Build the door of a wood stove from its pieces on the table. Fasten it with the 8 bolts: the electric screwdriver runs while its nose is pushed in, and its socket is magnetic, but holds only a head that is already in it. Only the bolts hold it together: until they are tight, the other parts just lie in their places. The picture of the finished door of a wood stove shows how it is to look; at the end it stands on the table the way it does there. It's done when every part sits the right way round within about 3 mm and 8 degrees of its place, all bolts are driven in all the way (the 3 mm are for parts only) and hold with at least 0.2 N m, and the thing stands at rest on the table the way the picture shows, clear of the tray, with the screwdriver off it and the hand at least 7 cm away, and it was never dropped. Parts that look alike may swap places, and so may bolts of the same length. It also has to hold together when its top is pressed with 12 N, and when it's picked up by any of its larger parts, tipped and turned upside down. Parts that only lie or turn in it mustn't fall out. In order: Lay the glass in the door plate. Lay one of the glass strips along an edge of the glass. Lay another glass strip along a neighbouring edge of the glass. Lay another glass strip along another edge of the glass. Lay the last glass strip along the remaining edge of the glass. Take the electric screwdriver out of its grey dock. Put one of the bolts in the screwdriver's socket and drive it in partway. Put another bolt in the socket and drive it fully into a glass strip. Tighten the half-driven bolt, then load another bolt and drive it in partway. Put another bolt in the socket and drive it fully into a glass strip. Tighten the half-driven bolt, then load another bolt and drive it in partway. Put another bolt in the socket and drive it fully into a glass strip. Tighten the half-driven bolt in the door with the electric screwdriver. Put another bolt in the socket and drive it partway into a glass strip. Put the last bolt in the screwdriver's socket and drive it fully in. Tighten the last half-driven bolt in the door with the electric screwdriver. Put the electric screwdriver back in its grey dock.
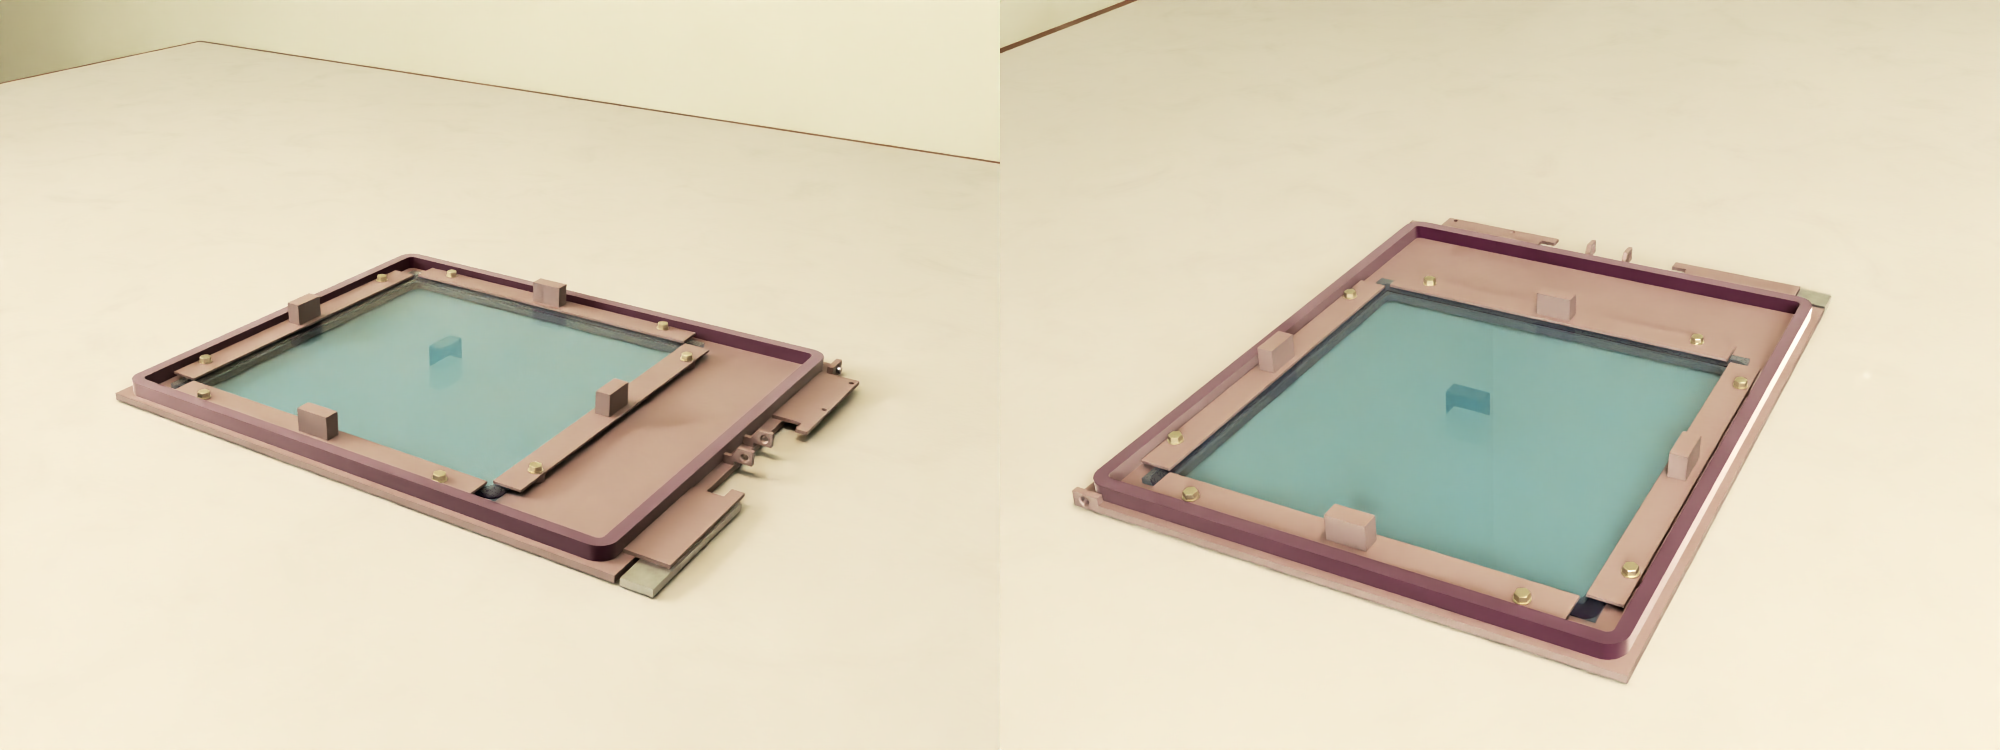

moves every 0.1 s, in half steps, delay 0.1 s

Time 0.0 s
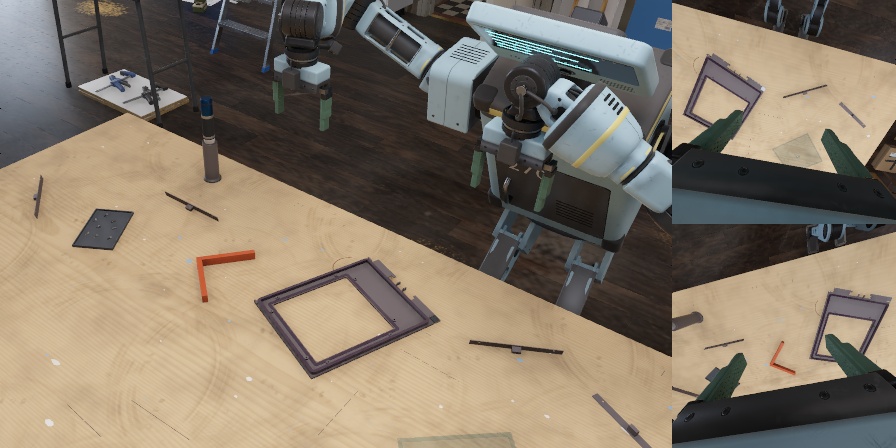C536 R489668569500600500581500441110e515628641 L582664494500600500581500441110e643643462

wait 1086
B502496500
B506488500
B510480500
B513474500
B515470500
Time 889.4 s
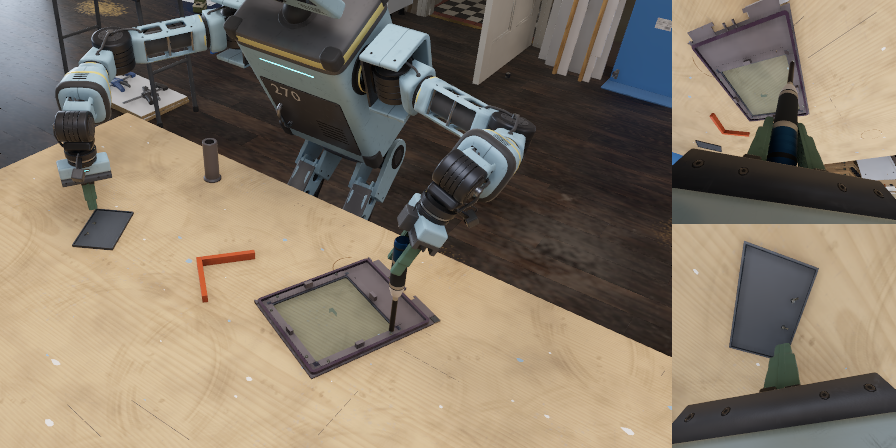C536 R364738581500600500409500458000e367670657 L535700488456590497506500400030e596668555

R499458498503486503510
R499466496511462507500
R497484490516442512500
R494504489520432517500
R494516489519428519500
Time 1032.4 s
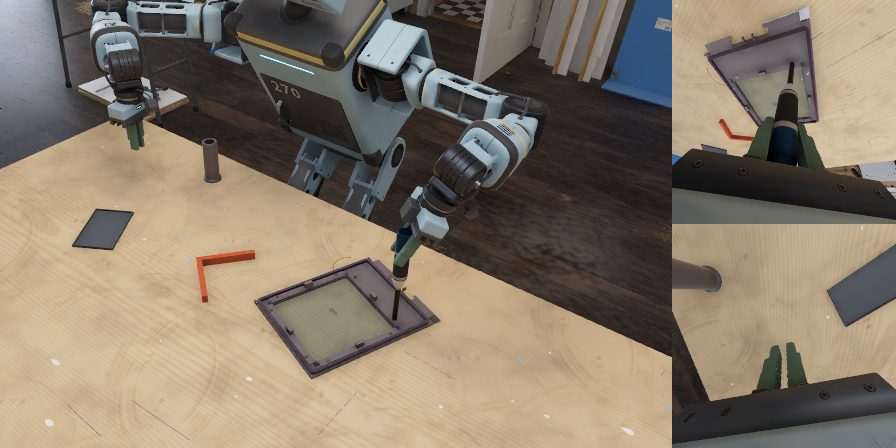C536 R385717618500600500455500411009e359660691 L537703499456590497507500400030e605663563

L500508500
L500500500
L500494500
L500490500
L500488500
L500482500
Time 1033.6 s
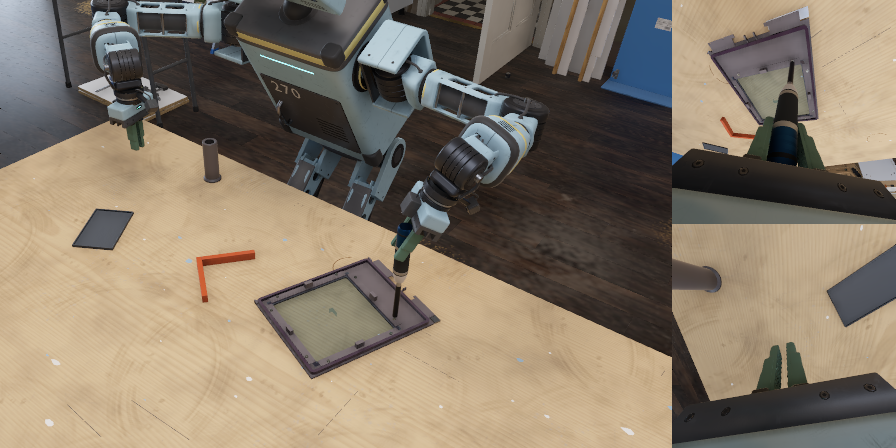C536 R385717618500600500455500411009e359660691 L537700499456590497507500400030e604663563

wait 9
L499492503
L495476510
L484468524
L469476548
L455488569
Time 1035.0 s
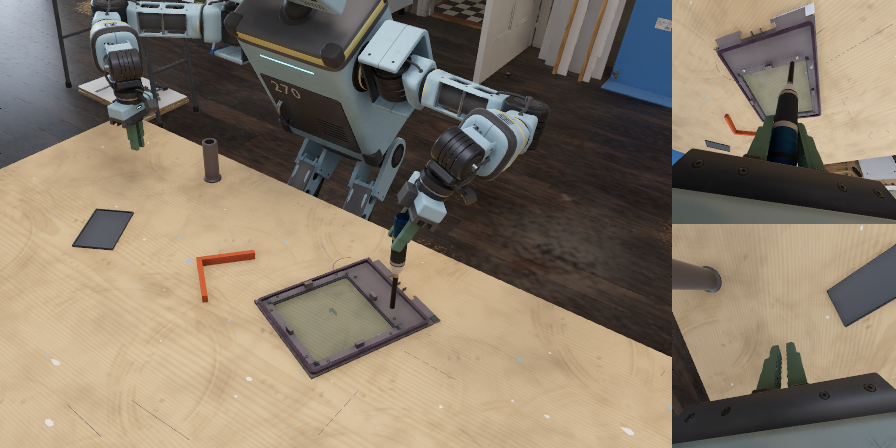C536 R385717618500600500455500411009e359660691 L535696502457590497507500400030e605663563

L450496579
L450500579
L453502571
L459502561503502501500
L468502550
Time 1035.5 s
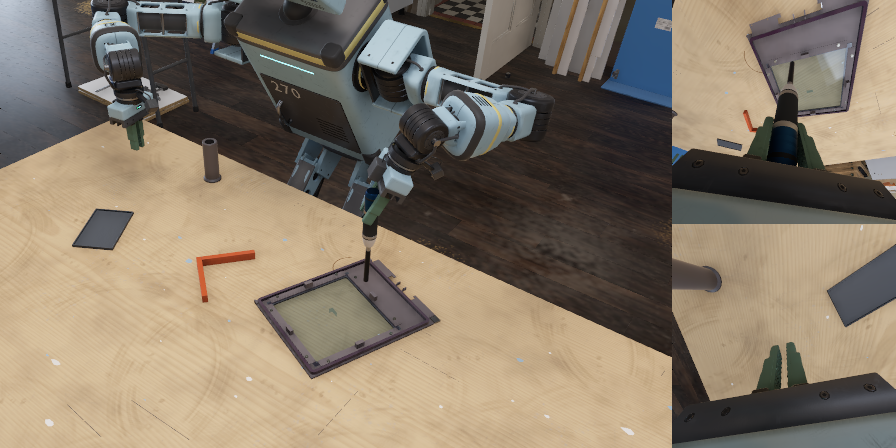C536 R385717618500600500455500411009e359660691 L522695522457590497507500400030e608660567

L475504539
L483506526
L492506515
L497502505
hold
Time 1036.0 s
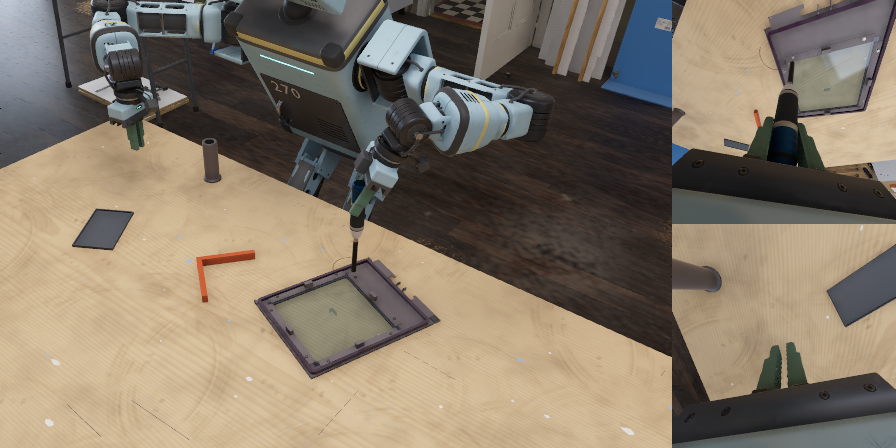C536 R385717618500600500455500411009e359660691 L517697530456590498506500400030e608660567

L500498500
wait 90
L500502500
L503506501
L504508501
L506508500
L504508501
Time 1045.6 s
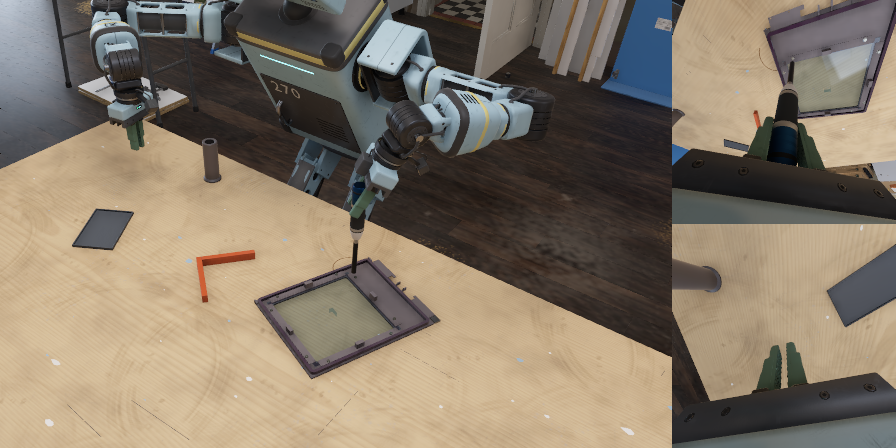C536 R385717618500600500455500411009e359660691 L517698530456590498506500400030e608660568

L503508501
L503506501
L503506501
L500506500
L500506500
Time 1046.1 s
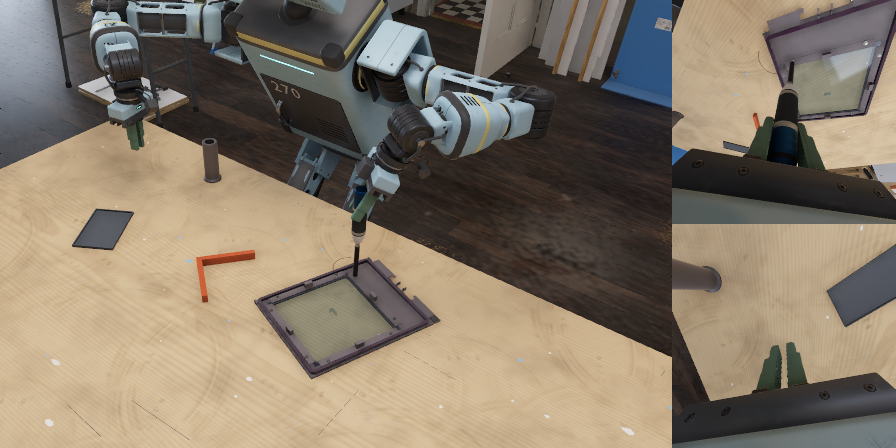C536 R385717618500600500455500411009e359660691 L518701530456590498506500400030e609659569

L500506500
L500510500
L500512500
L502514499
L502514499
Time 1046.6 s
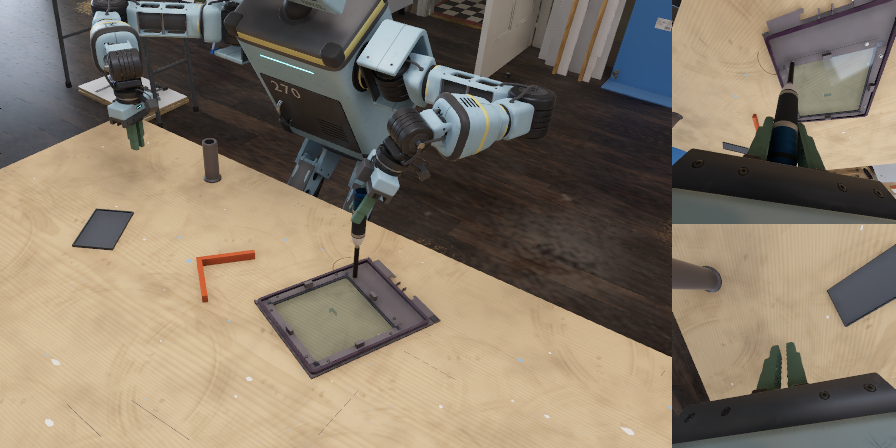C536 R385717618500600500455500411009e359660691 L518702530456590498506500400030e609659569

L502514499
hold
L498514501
L500510500500500500500
hold
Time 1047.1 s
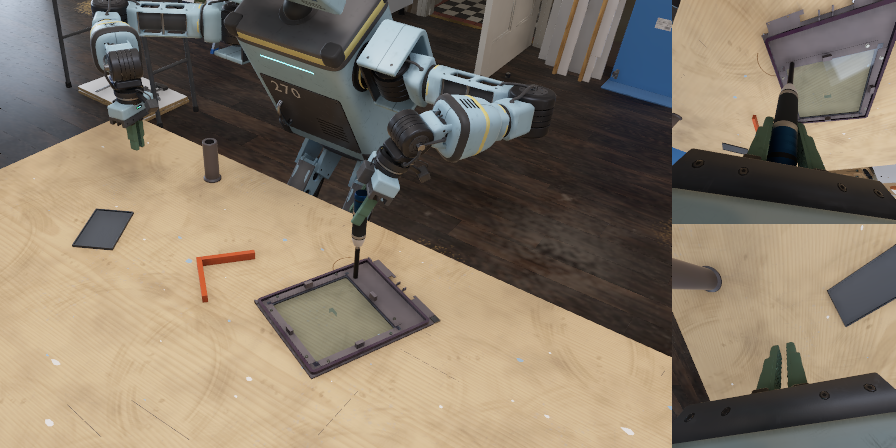C536 R385717618500600500455500411009e359660691 L518703530456590498506500400030e609659569

hold
hold
hold
hold
hold
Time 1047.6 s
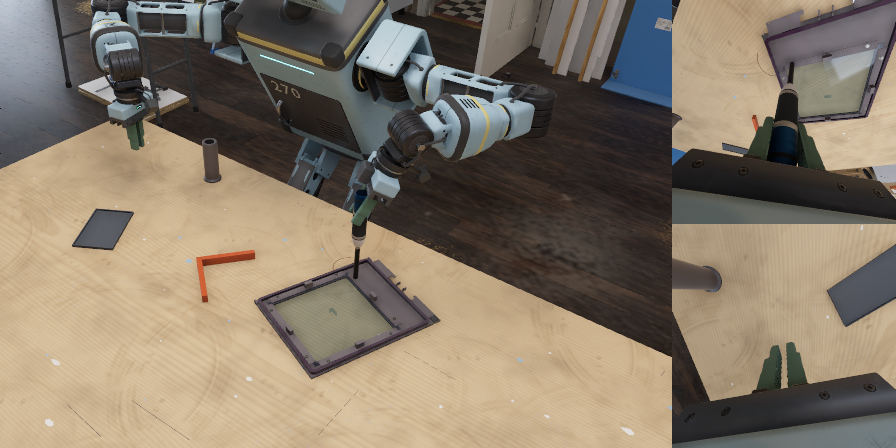C536 R385717618500600500455500411009e359660691 L518703530456590497506500400030e609659569

L499510498
hold
hold
L500510500
hold
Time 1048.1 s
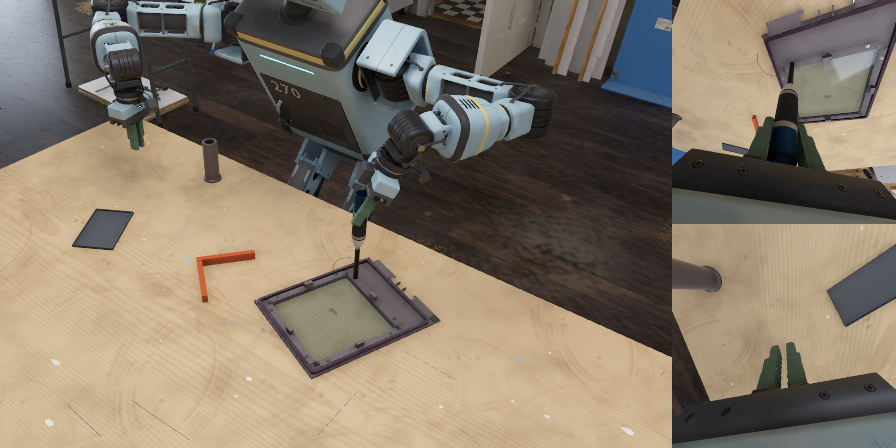C536 R385717618500600500455500411009e359660691 L518703530456590498506500400030e609659569

hold
hold
hold
hold
L498512501
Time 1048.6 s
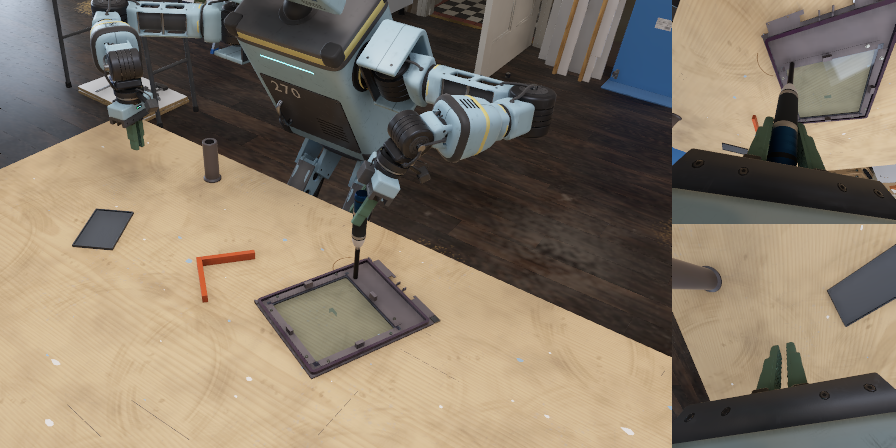C536 R385717618500600500455500411009e359660691 L518703530456590497506500400030e609659569

hold
hold
L499512498
hold
hold
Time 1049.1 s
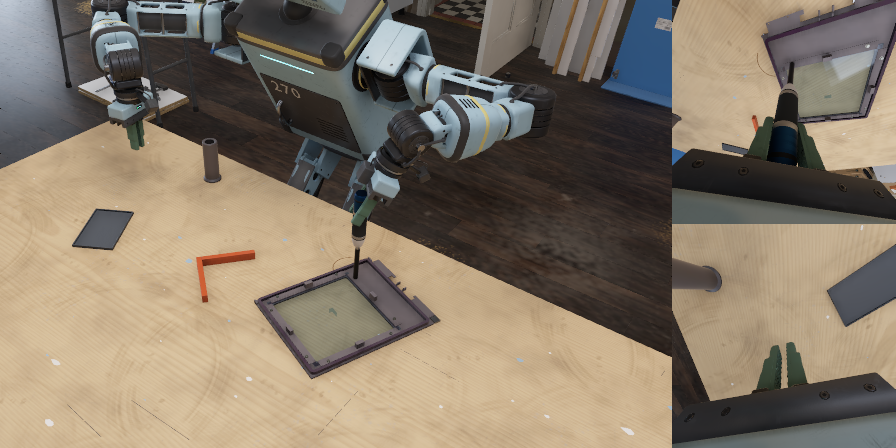C536 R385717618500600500455500411009e359660691 L518703530456590497506500400030e609659569

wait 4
L500508500
L500502500
L500494500
L500490500
L500488500
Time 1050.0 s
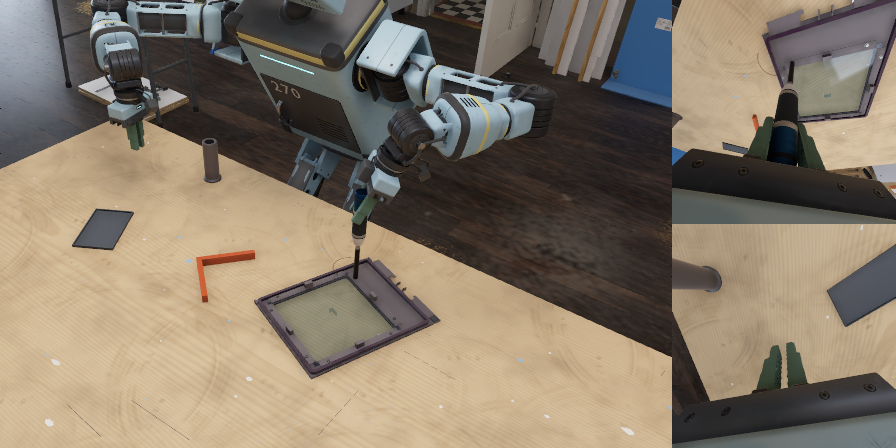C536 R385717618500600500455500411009e359660691 L518702530456590497506500400030e609659569

L500484500
L500486500
hold
hold
hold
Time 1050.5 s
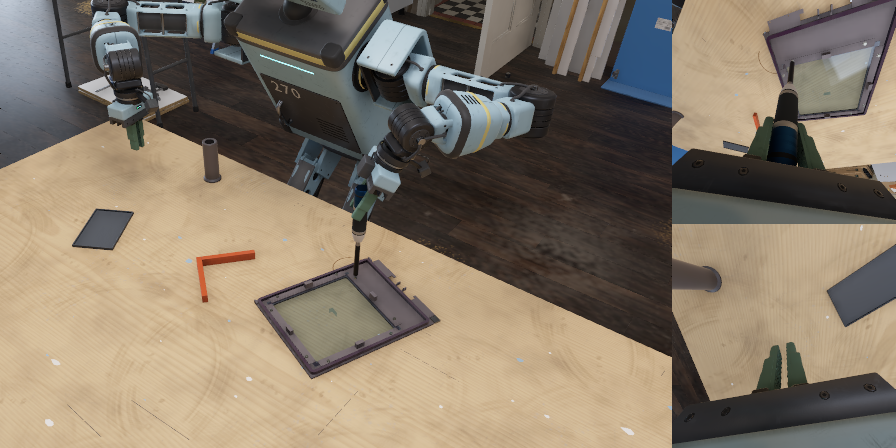C536 R385717618500600500455500411009e359660691 L518700530456590498506500400030e609659569

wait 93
L495484506500502500500
L489466512500504500500
L469462533500512500500
L447468557500522500500
L433472574500530500500
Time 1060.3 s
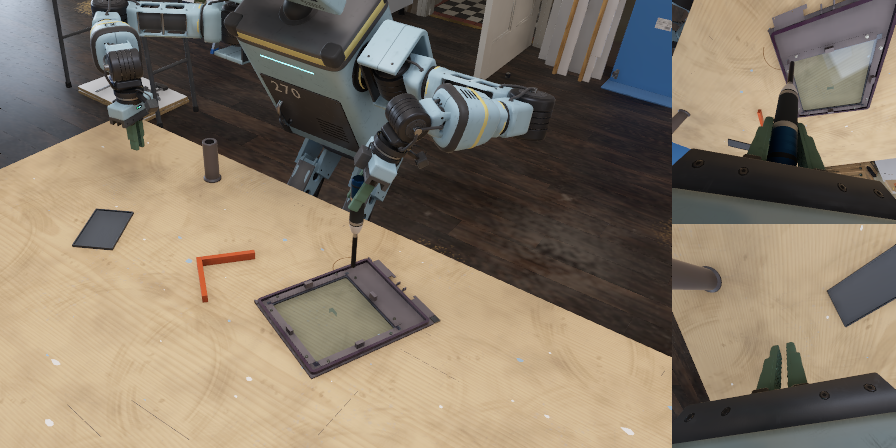C536 R385716618500600500455500411009e359660691 L515695533456590499502500400030e607660566

L429472581500534500500e443528445
Re500500500 L428472584501534502500
L428472584501532502500e420522439
L428476584502534499500
L427470582500534500500
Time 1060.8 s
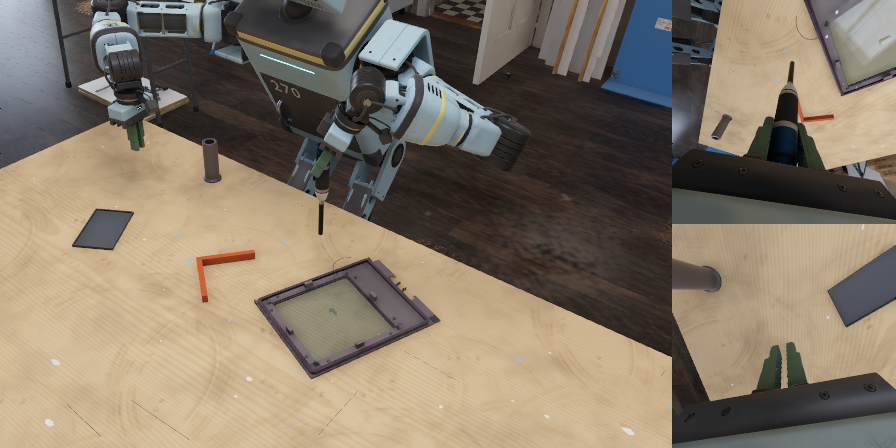C536 R385717618500600500455501411009e359661690 L496688555458590512473500404030e590669551

L428474584500534500500
L429472581501532502500e384496457
L431472581501532502500
L431472581501534502500
L429472581500534500500
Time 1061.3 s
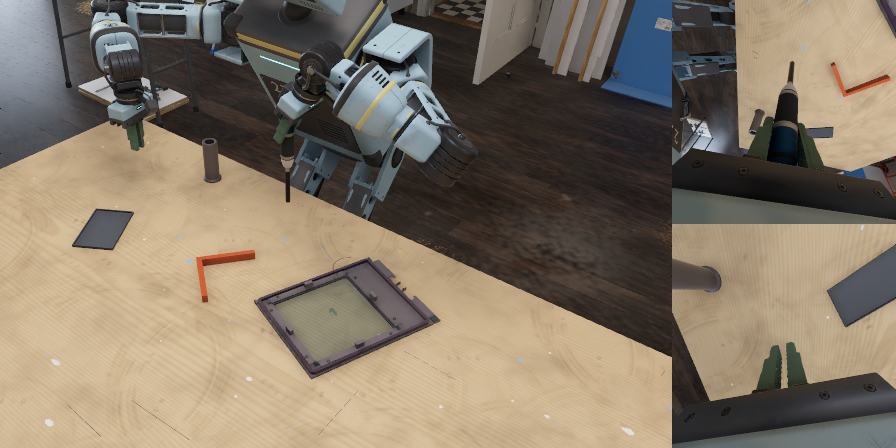C536 R385717618500600500455500411009e359661690 L477681577464590524444500417030e559669538

L430474583500532500500
L430472583501532502500
L429472581501534502500
L429472581500534500500e384470531
L429474581500532500500
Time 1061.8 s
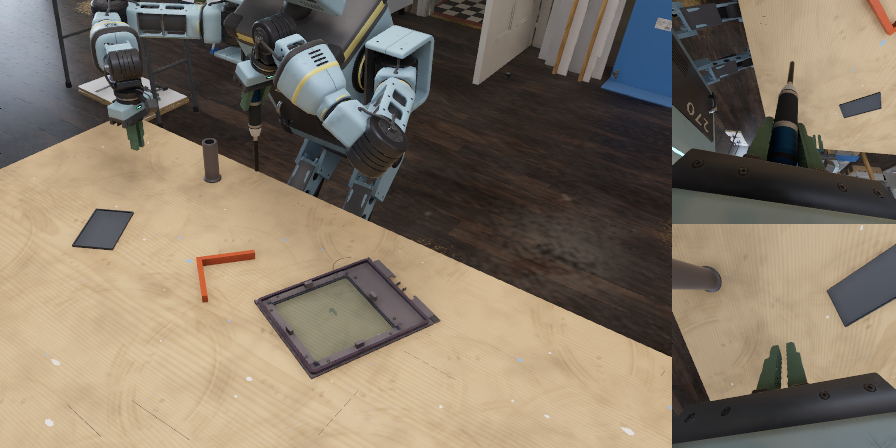C536 R385717618500600500455500411009e359661690 L460674597472590534423500436030e524664538

L431474581501532502500
L433476580501532502500
L432474578501532502500
L434476576500532500500
L440480567500528500500
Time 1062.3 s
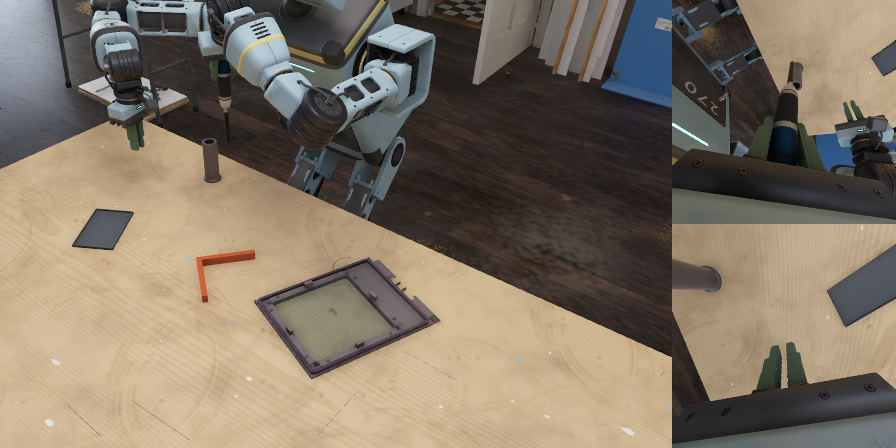C536 R385717618500600500455500411009e359660690 L439667621485590541406500466030e495657552

L449488558501524502500
L464508539501516502500e465496536
L479528521501510502500
L490532507
L498526501
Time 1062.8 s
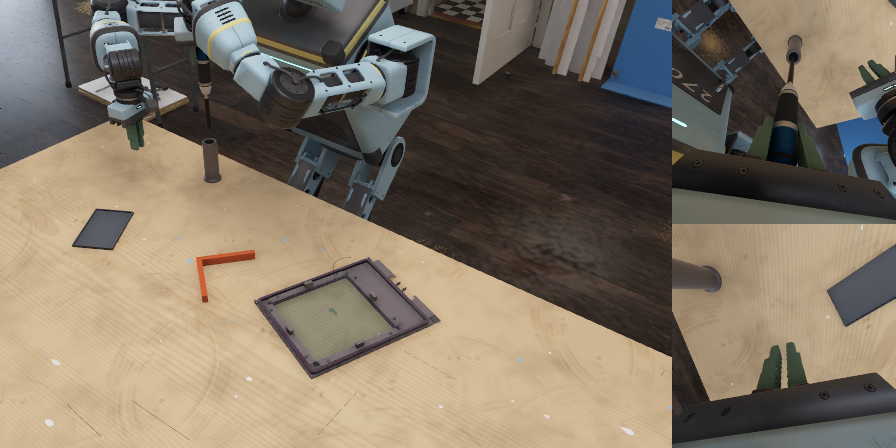C536 R385717618500600500455500411009e359660691 L428666634493590543401500484030e481654565

L501514497
hold
L500500500
hold
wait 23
L500506500
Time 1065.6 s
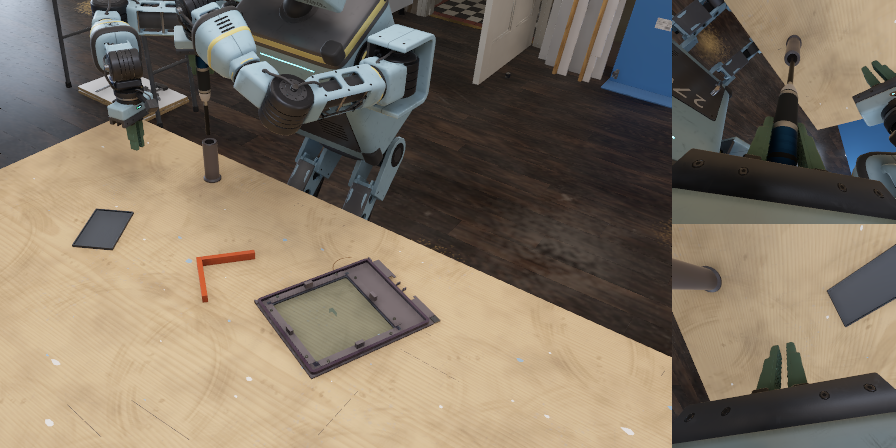C536 R385717618500600500455500411009e359660691 L427671635493590543401500485030e481657564

L500522500
L503540501
L503554501
L500564500
L500568500
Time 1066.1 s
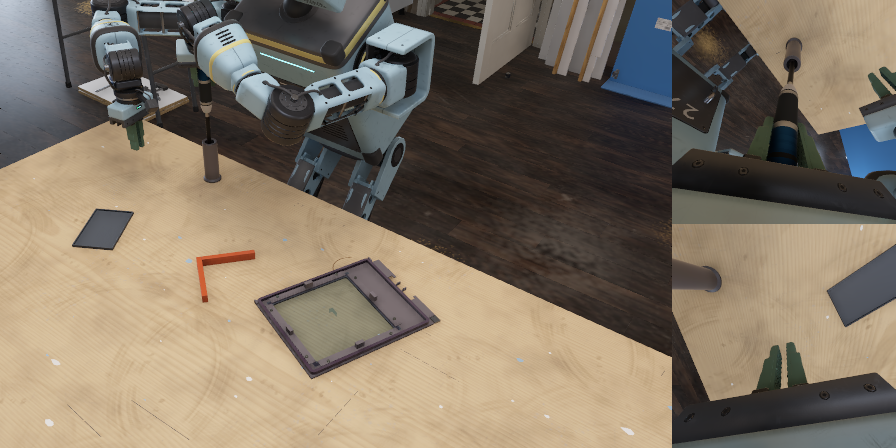C536 R385717618500600500455500411009e359660691 L427681635493590543401500485030e482662563

L500566500
L500560500
L500552500
L499538498e507516496
L499526498
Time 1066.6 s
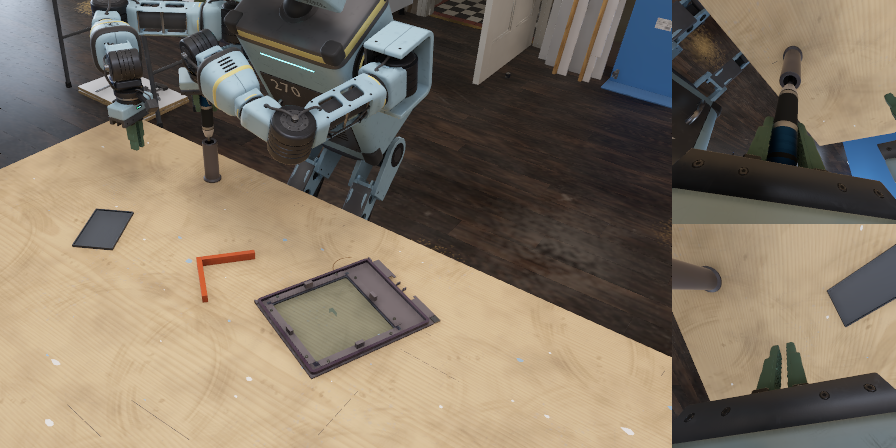C536 R385717618500600500455500411009e359660691 L427698635493590543401500485030e484673562

L500518500
L500514500
L500512500
L500510500
L498506501500500500500
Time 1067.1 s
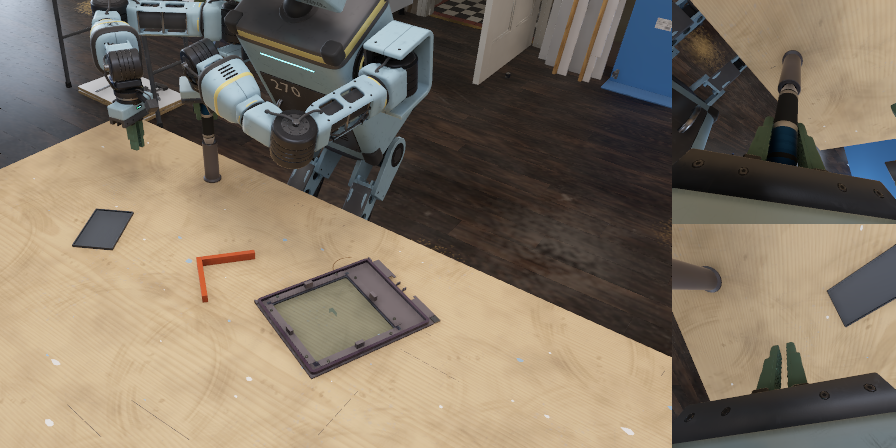C536 R385717618500600500455500411009e359660691 L427703635493590543401500485030e485676562

hold
hold
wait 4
L499500503501500502526
hold
hold
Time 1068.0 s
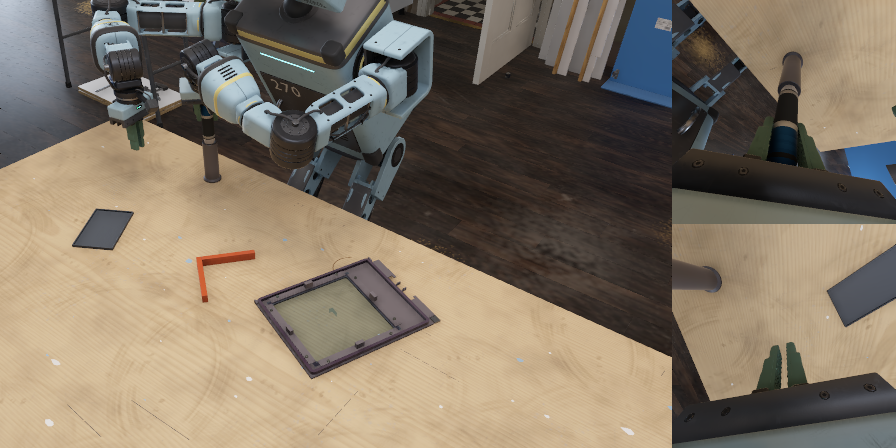C536 R385717618500600500455500411009e359660691 L427703635494590543401501485030e485676562

hold
hold
L502486493
L503468484
L505454475
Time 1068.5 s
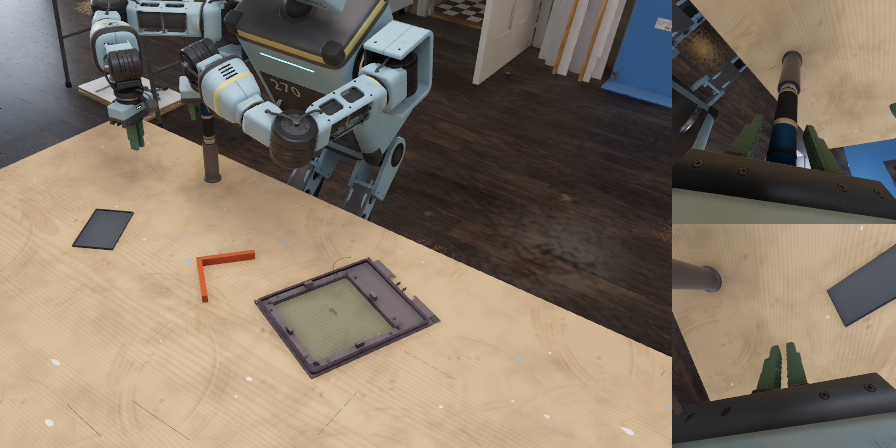C536 R385717618500600500455500411009e359660691 L427701634493590543401500485056e485676561

L504446472
L505448475
L504456480
L501468485
L501478489
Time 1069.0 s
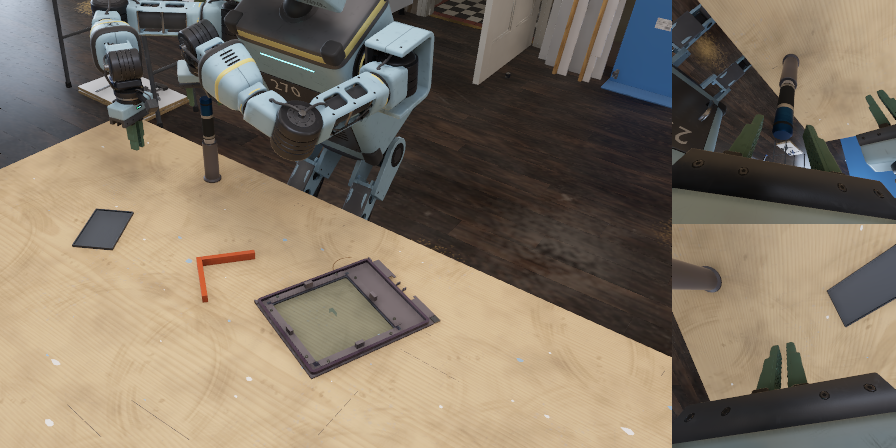C536 R385717618500600500455500411009e359660691 L428688628493590543401500485056e487669559

hold
hold
L500500500
hold
hold
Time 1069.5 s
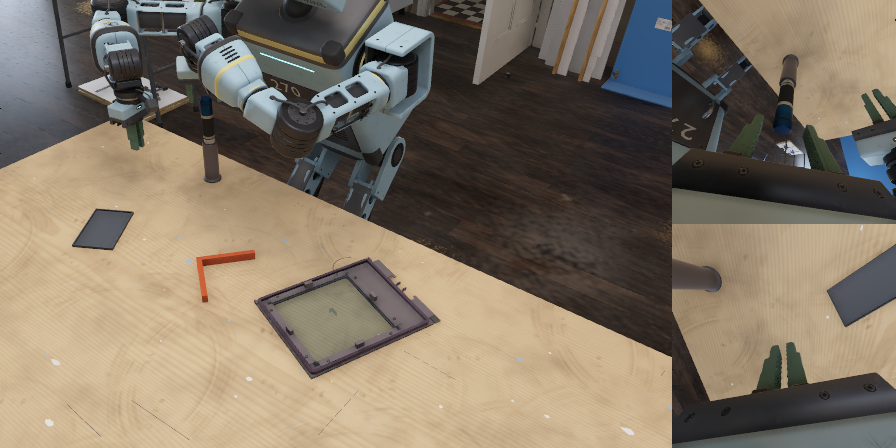C536 R385717618500600500455500411009e359660691 L428686627493590543401500485056e487668559

hold
hold
hold
hold
hold
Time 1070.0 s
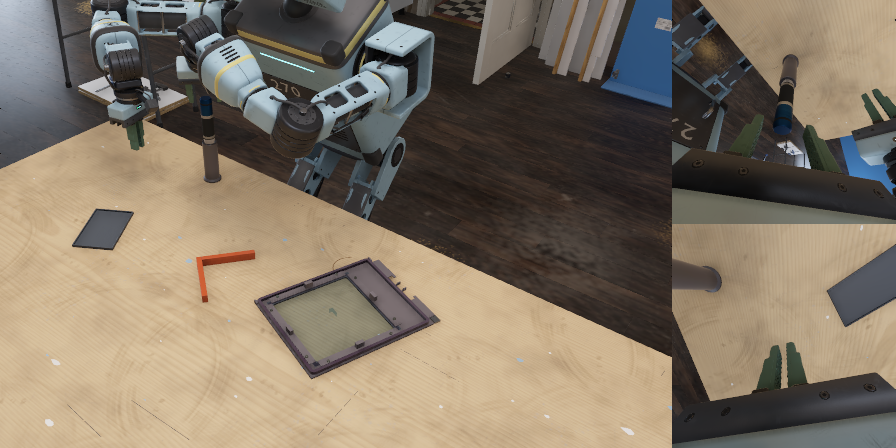C536 R385717618500600500455500411009e359660691 L428686627493590543401500485056e487667559

done
